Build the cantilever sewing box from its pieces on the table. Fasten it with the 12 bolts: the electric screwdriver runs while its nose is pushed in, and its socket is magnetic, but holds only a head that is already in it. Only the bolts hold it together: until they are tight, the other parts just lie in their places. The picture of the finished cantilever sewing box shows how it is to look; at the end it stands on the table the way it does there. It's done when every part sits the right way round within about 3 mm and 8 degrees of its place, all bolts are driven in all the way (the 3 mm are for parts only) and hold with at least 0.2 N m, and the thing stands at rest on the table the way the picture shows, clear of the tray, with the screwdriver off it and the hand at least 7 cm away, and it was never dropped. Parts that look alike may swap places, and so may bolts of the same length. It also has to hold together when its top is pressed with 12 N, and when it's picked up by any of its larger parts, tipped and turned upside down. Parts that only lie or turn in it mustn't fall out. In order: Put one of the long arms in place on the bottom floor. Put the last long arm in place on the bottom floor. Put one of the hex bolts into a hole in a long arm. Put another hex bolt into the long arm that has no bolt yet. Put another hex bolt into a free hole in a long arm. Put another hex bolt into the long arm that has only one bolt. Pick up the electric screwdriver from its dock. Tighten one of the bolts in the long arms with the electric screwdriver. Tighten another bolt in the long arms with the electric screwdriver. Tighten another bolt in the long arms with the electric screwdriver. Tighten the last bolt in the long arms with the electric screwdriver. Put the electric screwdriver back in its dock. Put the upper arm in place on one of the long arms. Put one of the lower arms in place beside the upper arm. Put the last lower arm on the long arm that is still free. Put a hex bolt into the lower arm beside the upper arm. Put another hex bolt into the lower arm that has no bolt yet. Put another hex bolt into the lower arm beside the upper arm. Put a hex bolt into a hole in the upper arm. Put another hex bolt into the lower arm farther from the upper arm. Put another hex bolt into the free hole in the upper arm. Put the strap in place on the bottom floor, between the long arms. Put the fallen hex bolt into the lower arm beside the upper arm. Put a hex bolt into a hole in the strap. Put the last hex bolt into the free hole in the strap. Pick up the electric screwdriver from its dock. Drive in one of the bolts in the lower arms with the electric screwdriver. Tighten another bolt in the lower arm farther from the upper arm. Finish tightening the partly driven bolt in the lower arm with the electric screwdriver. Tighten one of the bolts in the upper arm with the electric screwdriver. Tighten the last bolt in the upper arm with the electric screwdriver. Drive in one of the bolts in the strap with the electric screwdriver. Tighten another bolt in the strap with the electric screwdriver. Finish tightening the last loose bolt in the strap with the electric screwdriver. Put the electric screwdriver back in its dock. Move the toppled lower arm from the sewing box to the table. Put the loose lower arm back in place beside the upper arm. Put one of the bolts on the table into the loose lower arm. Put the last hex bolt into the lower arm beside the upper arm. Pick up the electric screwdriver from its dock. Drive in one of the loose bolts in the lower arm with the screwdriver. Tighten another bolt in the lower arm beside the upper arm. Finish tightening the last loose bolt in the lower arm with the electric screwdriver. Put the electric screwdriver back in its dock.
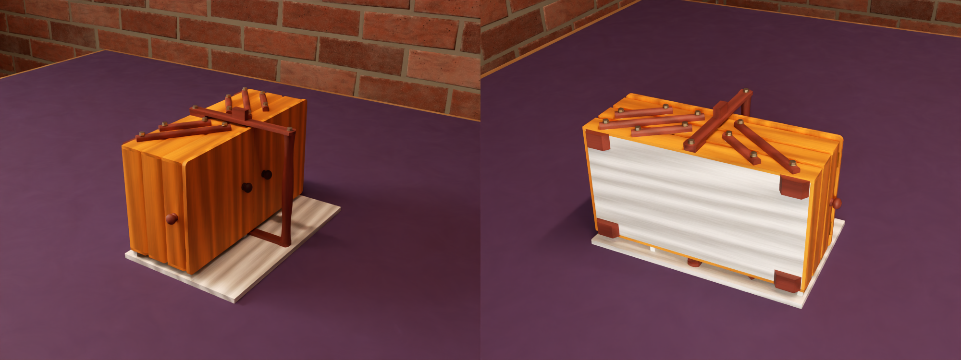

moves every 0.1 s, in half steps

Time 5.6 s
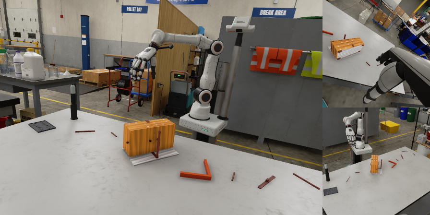C517 R479540544500600500444500417137t521485675i530648677m506649678r482650673l460647646e594483598

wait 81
Ri499500500m500496500
Ri497500500m500472496r500482502l500495503
Ri494500500m501433475r500445491l503462509
Ri493500499m503422441r502414454l509421491
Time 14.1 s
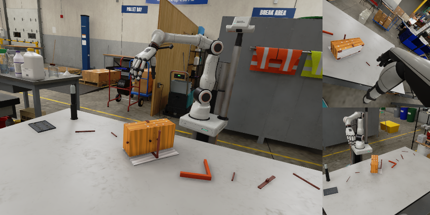C517 R479540544500600500444500417126t521485675i527648677m506615672r482626674l461636651e594483598

Rm503447436r504429429l510416449
Rm502481456r503466438l506450435
Rr501495466l501488451
R500500500m500499495r500501489l500501484
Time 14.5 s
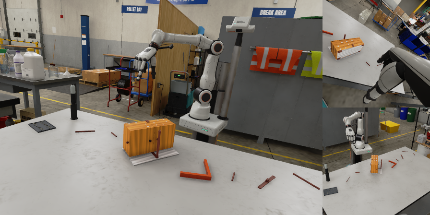C517 R479540544500600500444500417097t521484675i522643678m509562608r486556599l470553591e594483598

Rr500501495l501500497
Rl501500498
hold
Rr500500499 B499502500
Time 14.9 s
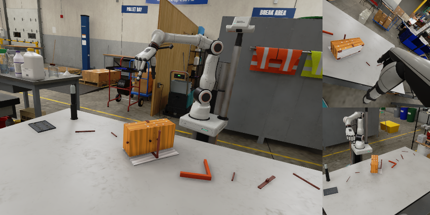C517 R479540544500600500444500417097t521484675i522643678m509562606r486557594l470554586e594483598

Rl500501499 B495511500
Rl500501499 B489524500
Rl500501499 B485533500
B486531500
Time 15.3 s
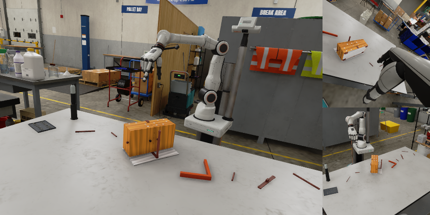C517 R490540542500600500444500417097t521484675i522643678m509562606r486557594l469555585e603483596

B492519500
hold
hold
hold
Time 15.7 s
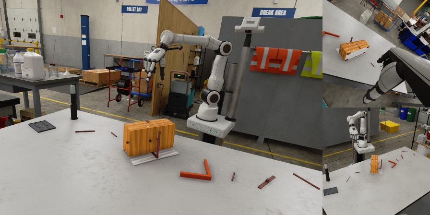C517 R493540542500600500444500417097t521484675i522643678m509562606r486557594l469555585e608483595

hold
hold
hold
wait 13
R505498497t500504501i500497500
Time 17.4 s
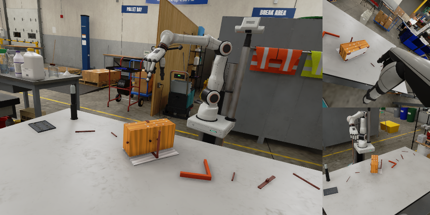C517 R493540542500600500444500417097t521484675i522643678m509562606r486557594l469555585e608483595

R516496488504498499500t500510501i500492500
R529498476507496496500t500514501i500492499
R539504469510496494500t500513500i500493498
R548512465512496495500t500512500i500493499
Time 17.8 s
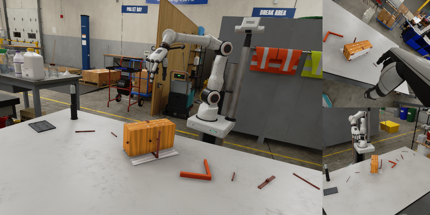C517 R498540538502600504446504416080t522497677i522633678m509562606r486557594l469555585e609483596

R560518460516496494500t500513500i500488500
R568522453516496494500t500513500i500486500
R575524449516498496500t500512500i500487500
R579528448517498496500t500510499i499487491
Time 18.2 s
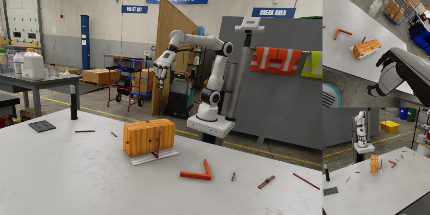C517 R514545528506598518448518416054t522514677i522617678m509562606r486557594l469555585e612483600

R581532449515498498500t500509494i500488485
R583536449515498500500t500510487i502488480
R583534451512500501500t500508486i502490487
R583532451510502501500t500504492i502490494
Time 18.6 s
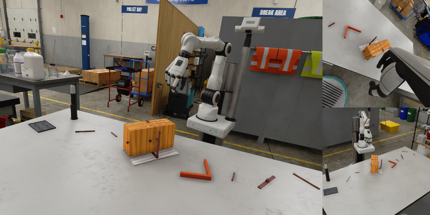C517 R532553517505595529448528419032t522527665i523600657m509562606r486557594l469555585e611484605

R583532449508502502500t501505490i501490499
R584532447506504502500t502509492i501488500
R583534451503504503500t502511494i500495500
R583536451501504502500t502509498i501495500
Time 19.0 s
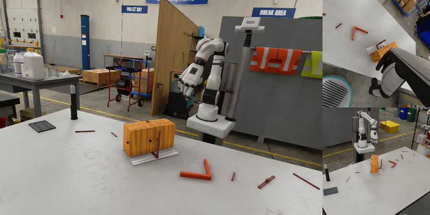C517 R548559508504594535445531422020t523534655i525589657m509561605r486557594l469555585e607484606

R583534451501506502500t501506500
R583532451499508502500t500507500
R582530453498508499500t500499499i500498499m500501500l501500499
R582530455496508499500t500501498i500496498m500500496r500501496l501501496
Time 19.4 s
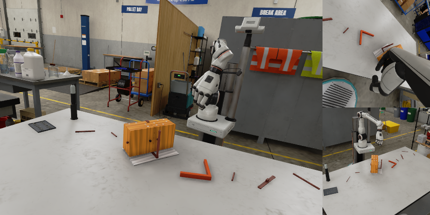C517 R569567495502593536440530426009t524544655i525586657m509561605r486557594l470555585e602483601

R582530455496510499500t500501499i500496498m500499495r500500496
R582530455496512499500m500500495r500500496l501501496
R581532459496512499500t500502500m500500495r500500496l501501496
R581532459494512498500t500502500m500500495r500500496
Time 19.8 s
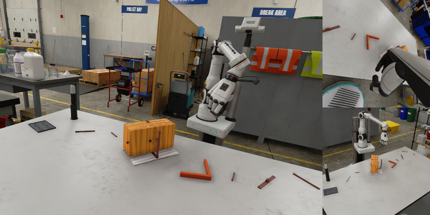C517 R587574485504594534434528431006t524545654i526582655m509562599r486557589l470557580e601482592

R581532457494512498500m500500496r500501496l500501497
R581532457495512497500t500503501i499503502m500500504r500500503l500499503
R581532459495512497500m500500505l500499503
R578536460494514498500
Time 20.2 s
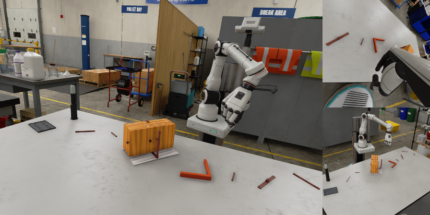C517 R606582475507595530427525436004t524547654i525585657m509561600r486557589l470556580e603484579

R578538460494514500500m500500503r500500503l500500502
R579538458494514500500m500500503r500500503l500500502
R576538460494514500500m500500503r500500503l500500503
R576540460494514500500m500501503
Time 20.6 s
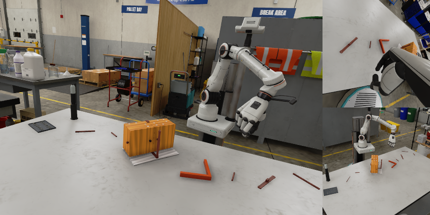C517 R623591466508596526420522444004t524548655i525586657m509561603r486557593l469556583e610488565

R578540460492512500500r500500501l501499502
R581540459491512502500
R583538459491512504500
R585540460489510503500
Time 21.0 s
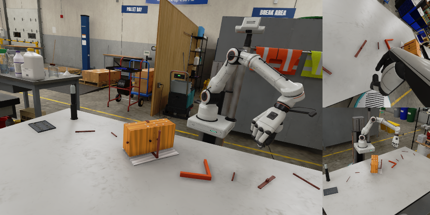C517 R641600456507598519414516451005t524548655i525586657m509562605r486557594l470555585e621495552

R586540462486510505500
R579538467486508505500
R573536471486506505500
R562534475486504505500
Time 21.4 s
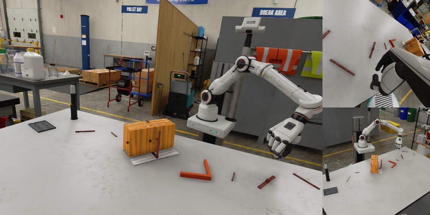C517 R659609448503599510411507456005t524548655i525586657m509562605r486557594l470555585e633506543

R555528479486502505500
R546524483487502503500
R535520486489500501500
R521516491494500500500
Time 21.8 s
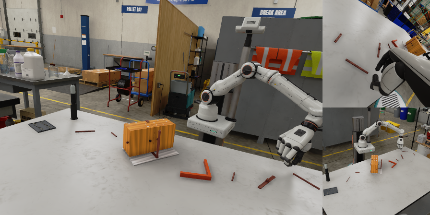C517 R669614443500600502410501457005t524548655i525586657m509562605r486557594l470555585e640513539

R509508498
R500500500
hold
hold
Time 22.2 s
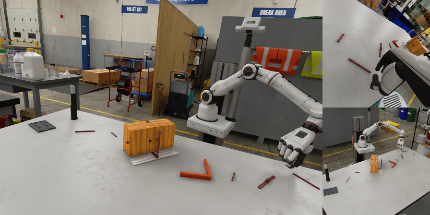C517 R671616442500600500410500457005t524548655i525586657m509562605r486557594l470555585e641514539

hold
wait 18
Rt500501500i500499500
R502498492
R507498479
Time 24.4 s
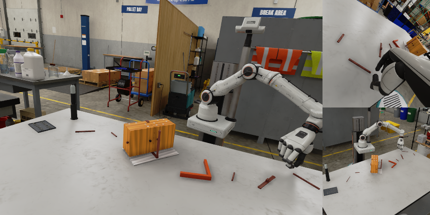C517 R671616441500600500410500457004t525549655i525585657m509562605r486557594l470555585e641515538

R511502466
R515504458
R515508456
R515510456498498499500
